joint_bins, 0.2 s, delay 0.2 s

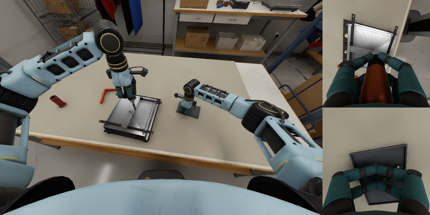R joints 62 28 -82 70 68 -77 73, 532 -163 -5, -1 -1 -100, 87 -50 0, 0, tips 19 -5 108, 19 5 108, -19 6 108, -19 -6 108. L joints 86 41 -72 108 93 -105 67, 435 136 267, -2 -1 -100, -100 0 2, 8, tips 21 11 129, 19 -13 130, -19 -3 129, -19 6 130. Torso joints 687. Base. Head 0 55. Camera 127 0 616, 57 0 -82, 0 -100 0

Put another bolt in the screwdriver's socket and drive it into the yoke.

128 129 128 129 128 128 128 0 128 129 127 128 126 127 128 126 126 128 130 126 128 128 128 128 128 128 128 0 128 128 128 128 128 128 128 128 128 128 128 128 128 128 128 128 128 128
